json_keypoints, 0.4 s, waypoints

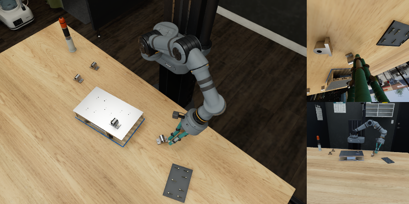R 447 380 55, 41 -30 -86, 26 94 -20, 12. Base. Camera 863 641 1080, -42 -38 -83, -67 74 0
{"arm": {"points": [397.7, 416.2, 158.1, 443.2, 365.0, 58.2, 451.7, 395.1, 51.8]}, "base": [0.0, 0.0, 0.000]}

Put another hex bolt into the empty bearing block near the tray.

{"arm": {"points": [363.7, 394.2, 127.8, 428.4, 336.4, 43.6, 432.4, 363.7, 33.1]}, "base": [0.0, 0.2, 0.000]}
